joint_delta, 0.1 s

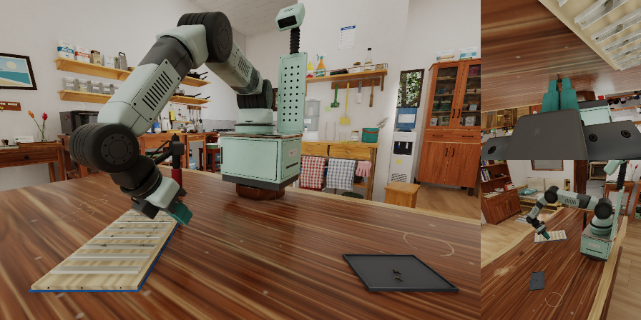R joints -13 71 -9 70 11 82 -2, 436 47 70, -67 -3 -74, 4 -100 0, 6. Camera 739 405 270, -82 -55 -16, -56 83 1

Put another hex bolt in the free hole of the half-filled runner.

R509536490468427570427499
